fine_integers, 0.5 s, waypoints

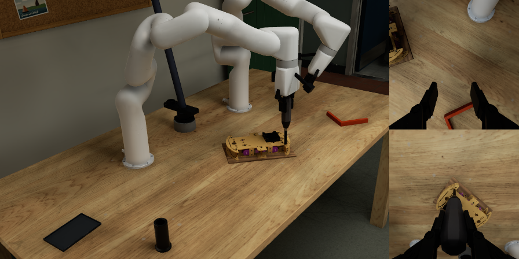R 486 61 216, 1 2 -100, -3 -100 -2, 33. L 400 381 190, -39 -22 -89, -49 87 0, 60. Camera 1227 -1187 815, -63 64 -44, 73 68 -6
48646,6139,21556,-31166,426,-155,3315,40043,38063,18999,6865,-25980,1664,5974

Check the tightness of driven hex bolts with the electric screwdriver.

48500,5999,20556,-31300,352,22,0,40079,38016,19014,6939,-25947,1725,5975
